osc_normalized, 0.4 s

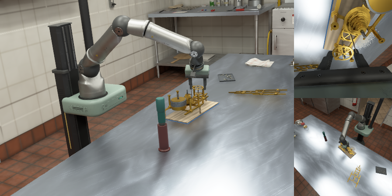R 627 114 880, -16 35 -92, -95 -31 5, 57. Base. Camera 1374 -1505 1443, -52 79 -32, 85 52 -9

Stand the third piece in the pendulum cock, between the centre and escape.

[-0.006, 0.000, -0.014, 0.000, 0.000, 0.000, 0.15, 0.000, 0.000, 0.000]
